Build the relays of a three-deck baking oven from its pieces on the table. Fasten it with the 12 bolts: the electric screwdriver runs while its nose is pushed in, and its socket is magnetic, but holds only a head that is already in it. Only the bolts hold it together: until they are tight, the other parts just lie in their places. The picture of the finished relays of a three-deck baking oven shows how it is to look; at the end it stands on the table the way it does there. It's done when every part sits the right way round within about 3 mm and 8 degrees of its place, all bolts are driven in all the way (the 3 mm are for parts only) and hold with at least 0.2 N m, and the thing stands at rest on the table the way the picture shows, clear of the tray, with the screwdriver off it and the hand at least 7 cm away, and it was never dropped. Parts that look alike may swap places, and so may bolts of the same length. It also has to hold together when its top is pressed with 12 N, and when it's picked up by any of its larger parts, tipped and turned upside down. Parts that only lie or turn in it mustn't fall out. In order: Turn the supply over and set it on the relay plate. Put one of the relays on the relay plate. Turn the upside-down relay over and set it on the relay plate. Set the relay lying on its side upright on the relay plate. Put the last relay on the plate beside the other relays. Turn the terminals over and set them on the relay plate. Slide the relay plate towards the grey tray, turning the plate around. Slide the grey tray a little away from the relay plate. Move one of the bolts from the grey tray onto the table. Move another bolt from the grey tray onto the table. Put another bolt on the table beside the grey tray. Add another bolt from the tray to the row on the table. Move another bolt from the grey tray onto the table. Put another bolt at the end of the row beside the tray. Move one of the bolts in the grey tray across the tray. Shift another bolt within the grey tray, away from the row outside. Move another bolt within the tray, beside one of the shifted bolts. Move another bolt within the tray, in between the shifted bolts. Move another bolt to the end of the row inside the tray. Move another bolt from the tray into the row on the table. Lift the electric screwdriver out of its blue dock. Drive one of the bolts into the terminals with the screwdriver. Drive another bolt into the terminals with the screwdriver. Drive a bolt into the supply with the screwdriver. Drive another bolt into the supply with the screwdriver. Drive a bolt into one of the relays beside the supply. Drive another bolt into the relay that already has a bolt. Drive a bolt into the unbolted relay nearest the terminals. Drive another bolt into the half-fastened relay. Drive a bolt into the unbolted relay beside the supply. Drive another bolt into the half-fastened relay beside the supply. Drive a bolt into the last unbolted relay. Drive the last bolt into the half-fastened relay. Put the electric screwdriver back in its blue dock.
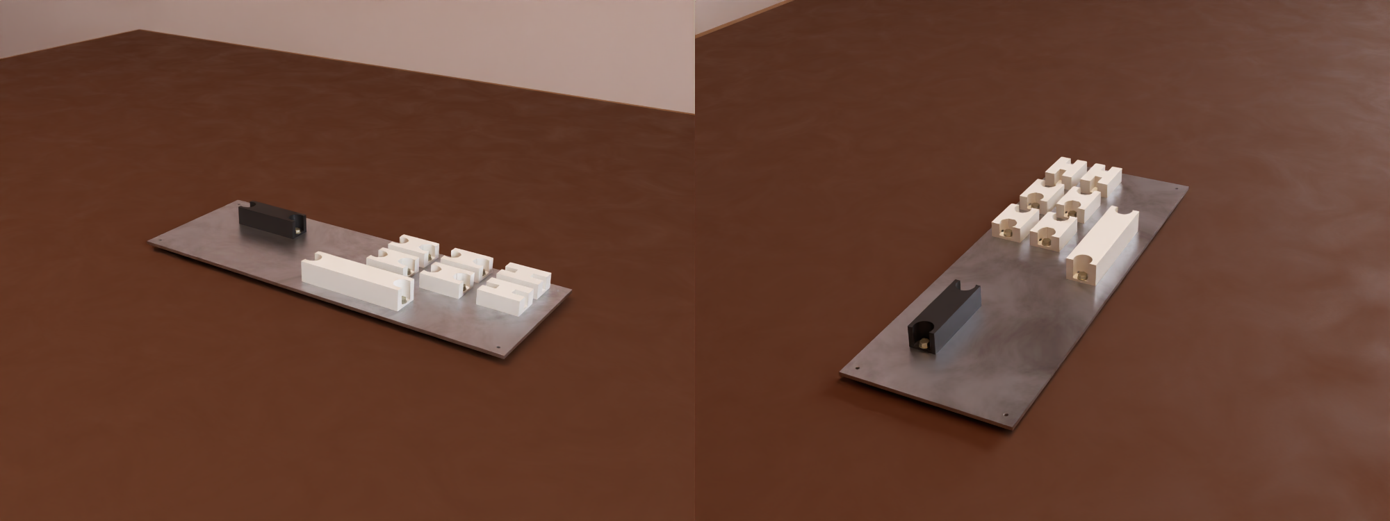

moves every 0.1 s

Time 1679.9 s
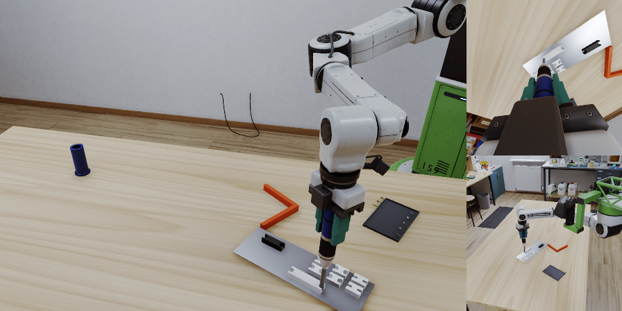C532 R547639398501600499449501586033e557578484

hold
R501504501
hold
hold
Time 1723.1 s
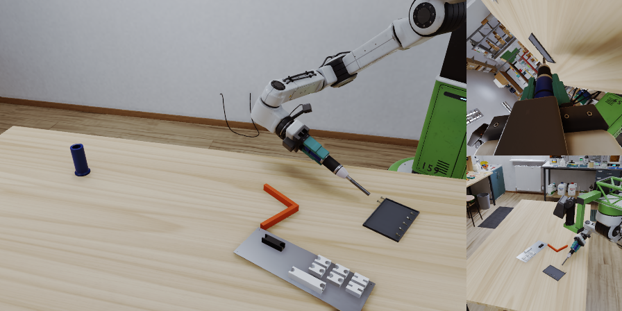C532 R567659499572535440507582557033e593625585

R512520516497500495500
R507516509
R503511503
R501506501
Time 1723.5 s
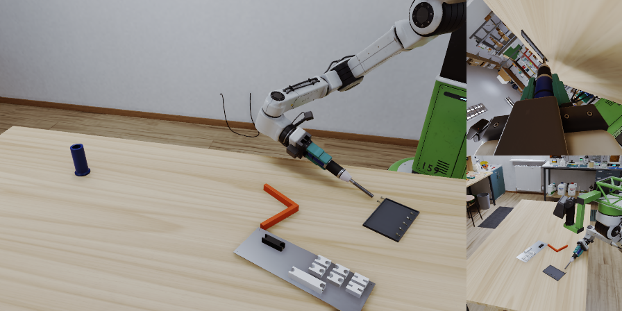C532 R570666503573531439511583555033e597627585

R501503500
hold
hold
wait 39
R501499499
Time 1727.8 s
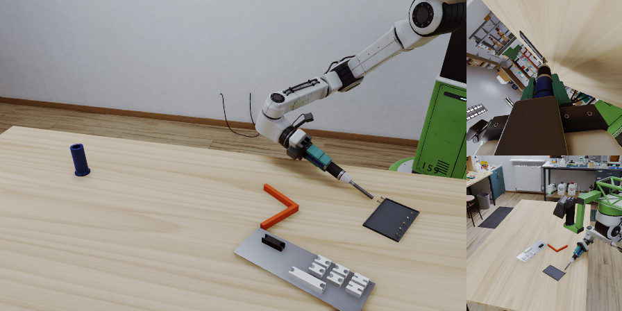C532 R571667503573531439511583555033e597628585

R502500498
R503501497
R504500497
R504500497
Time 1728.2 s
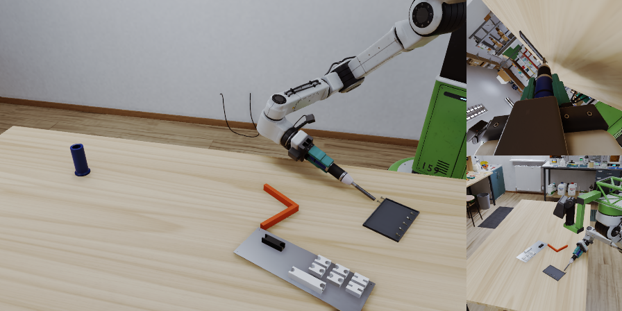C532 R572668502573531439511583555033e598628585

R503499498
R503499498
R503499498
R502500498
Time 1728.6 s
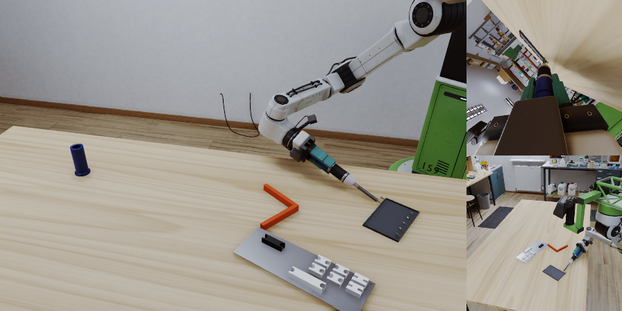C532 R573668501573531439511583555033e599629585

R502500498
R502500498
R502499499
R501499499
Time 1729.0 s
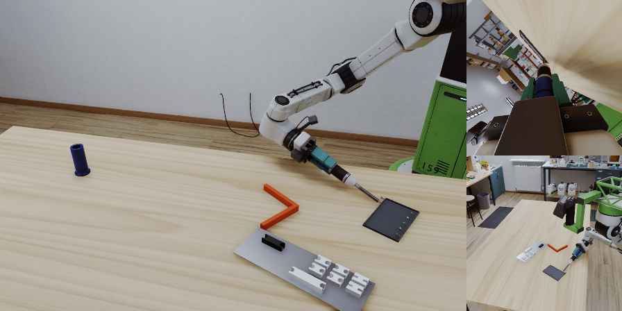C532 R574668500573531439511583555033e599629585

R501499499
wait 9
R500499501
R499498501
R498496502
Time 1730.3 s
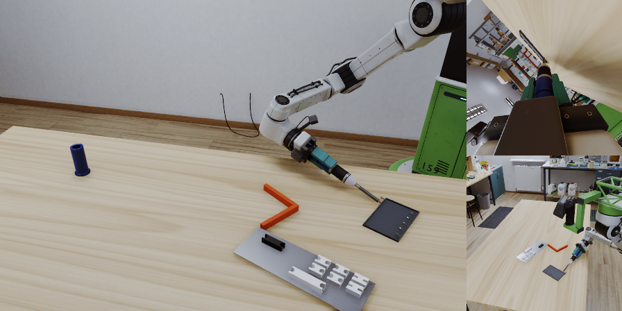C532 R574668500573531439511583555033e599629585

R496494501
R494492498
R493493495
R493495494
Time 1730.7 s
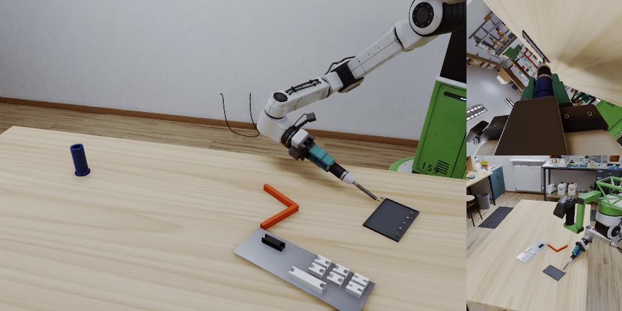C532 R571665500573531439511583555033e597628584

R495497495
hold
R499499500
hold
hold
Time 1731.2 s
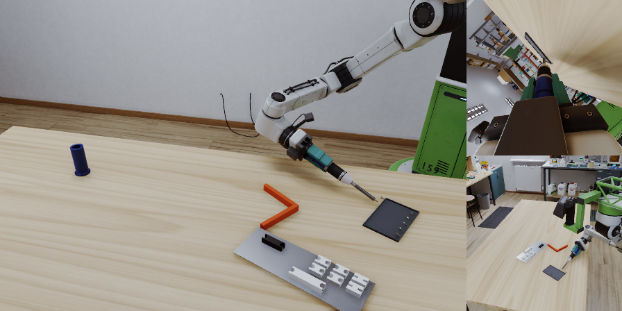C532 R570665498573531439511583555033e595628583

hold
hold
hold
hold
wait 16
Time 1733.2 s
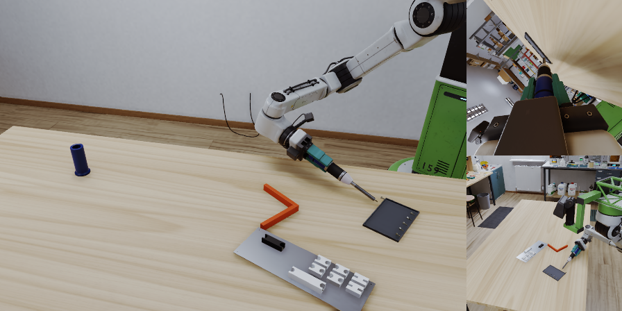C532 R570665498573531439511583555033e595628583

hold
hold
hold
hold
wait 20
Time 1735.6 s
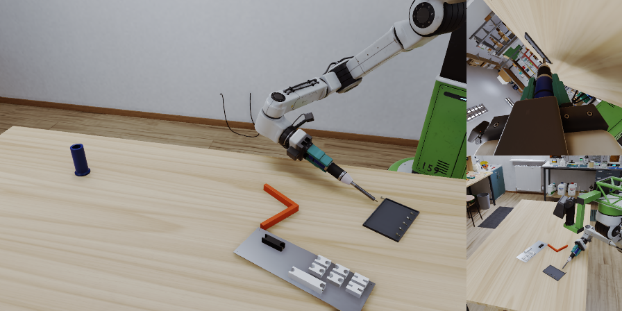C532 R570665498573531439511583555033e595628583

hold
R500498500
R499496499500500500500
R498492497501500501500
R497486492502500503500
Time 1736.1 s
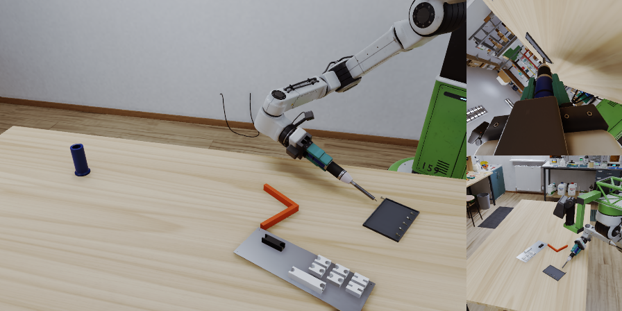C532 R569663498572533439510582556033e595627584

R495479486503499506500e487488503
R492472478505499509500
R489469472507499512500
R488468465508499513500
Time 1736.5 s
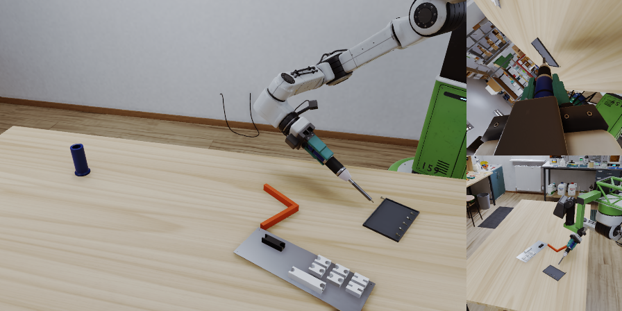C532 R566652488567549445496577564033e587621584

R487469461509499514500
R487472458509499514500
R487475456509499514500
R488476455509499515500
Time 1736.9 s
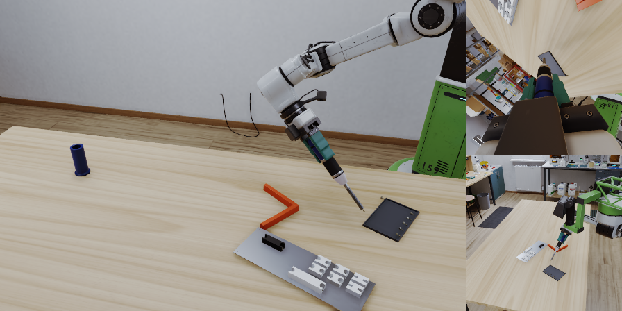C532 R560641470556570455480564574033e569611574

R489478454510498515500
R491481453510498515500e461464453
R491484451510498515500
R490485450510498515500
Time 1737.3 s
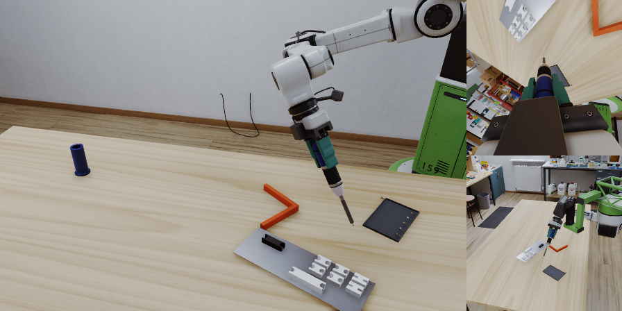C532 R556633450539586469465546582033e553596555

R490487449510498515500
R491490448510498515500
R492493448511498515500e490466430
R492496449511498515500
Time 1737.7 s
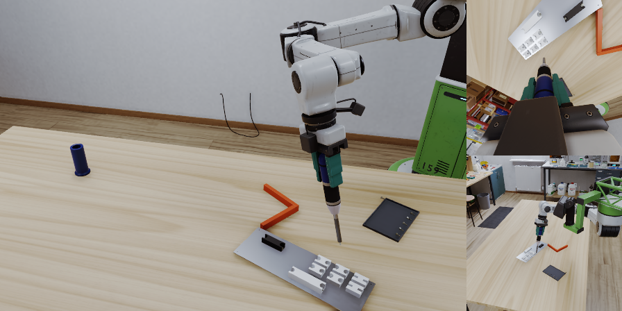C532 R552630428520597485454523586033e545582526

R492497452510498515500
R493501457509498513500
R495506465508499510500
R496509476506499507500
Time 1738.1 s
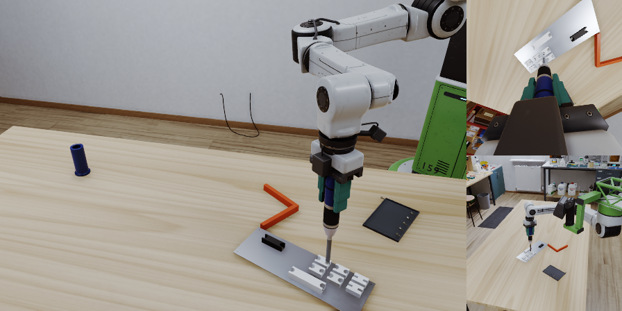C532 R550632411504600498450504586033e549575500

R497510487503499505500e508496479
R498509496
R499507500
R499506502
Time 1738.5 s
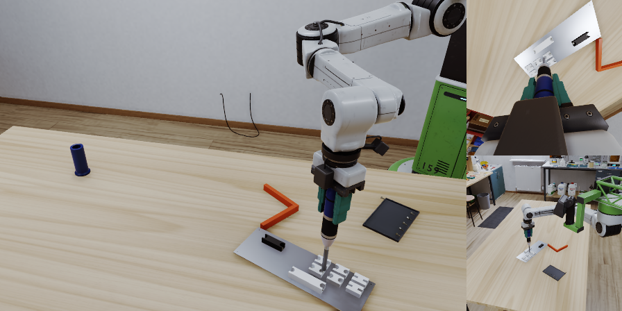C532 R550636409501600499449501586033e551575495

hold
R500499501501500501500
hold
hold
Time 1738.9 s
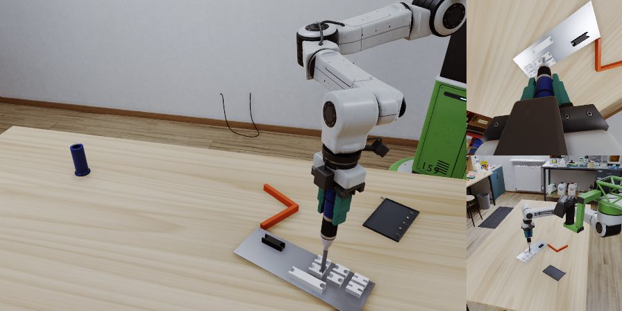C532 R550636409500600500449500586033e551575495

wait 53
R500499500
hold
R501500500
R501501501
R500502501
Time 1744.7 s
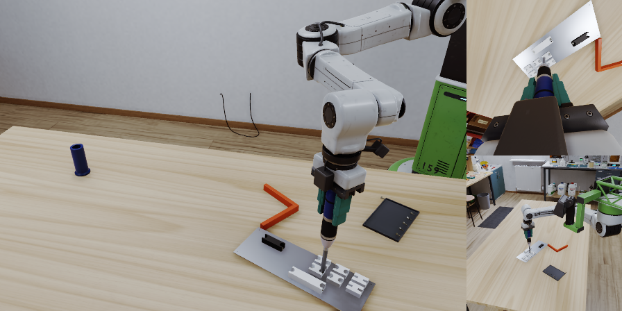C532 R550637409500600500449500586033e551575495

R499502501
R500502500
R500504500
R500505500
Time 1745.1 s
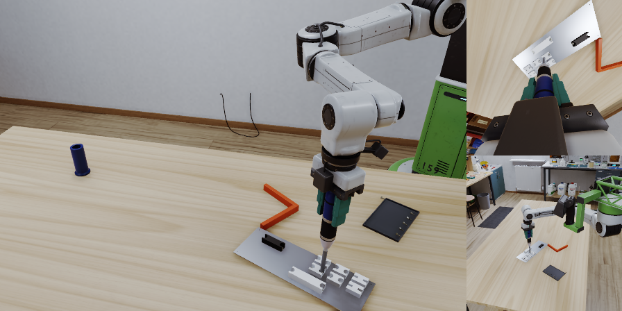C532 R550637409500600500449500586033e551576495

R500506500
R500507500
R500504500
R500504500
